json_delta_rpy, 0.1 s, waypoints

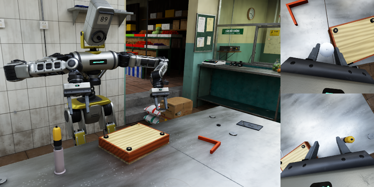R 507 -290 275, 48 -12 -87, -25 -97 0, 57. L 439 248 174, 47 -17 -86, -34 -94 0, 47. Base. Camera 1377 -626 587, -77 58 -25, 60 80 2

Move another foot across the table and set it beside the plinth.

{"right": {"position": {"x": -29.6, "y": -93.2, "z": -0.3}, "rotation": {"roll": 0.0, "pitch": -0.2, "yaw": 1.0}, "grip": 0.59}, "left": {"position": {"x": 0.0, "y": -0.3, "z": -0.2}, "rotation": {"roll": -0.1, "pitch": 0.0, "yaw": 0.2}, "grip": 0.34}}
